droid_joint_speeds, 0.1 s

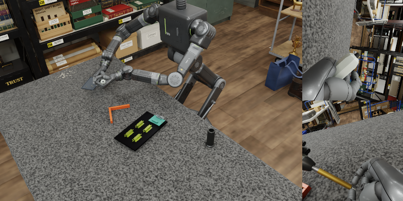R joints 37 50 -53 97 42 -30 83, 549 -178 71, 19 73 -66, 95 -31 -7, 1, tips 18 35 106, 19 59 107, 7 44 67, -10 42 58, -22 41 52. L joints 42 0 -57 74 131 43 36, 637 -92 216, 71 -56 43, -69 -42 59, 0, tips 34 -65 102, 20 -41 64, 5 -39 65, -10 -35 61, -22 -33 58. Torso joints 294. Base. Camera 1222 1295 1155, -46 -64 -61, -78 62 -5

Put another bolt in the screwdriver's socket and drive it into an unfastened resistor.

[0.00, 0.00, 0.00, 0.00, -0.01, 0.00, 0.00, 0.99, 0.000, 0.000, 0.000, 0.000, 0.000, 0.000, 0.000, 0.000, 0.000, 0.000, 0.000, 0.000, 0.000, 0.000, 0.000, 0.01, 0.22, 0.05, 0.28, 0.20, 0.08, -0.28, 1.00, 0.000, 0.000, 0.000, 0.000, 0.000, 0.000, 0.000, 0.000, 0.000, 0.000, 0.000, 0.000, 0.000, 0.000, 0.000, 0.000, 0.000, 0.000, 0.00]
